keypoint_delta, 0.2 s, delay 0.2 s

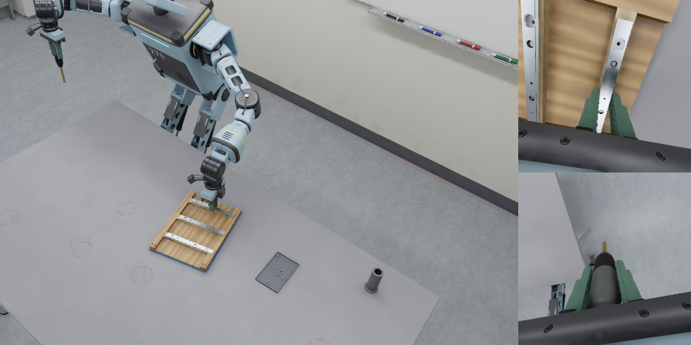R -815 1165 1873, 0 100 0, -80 0 60, 31. L -84 1414 1241, 0 100 0, 38 0 92, 15. Base. Camera 2212, 5 70 71, 100 -7 0

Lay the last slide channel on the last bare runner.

R500499500476501518525501481 L502502499494500487506500516 B500500500
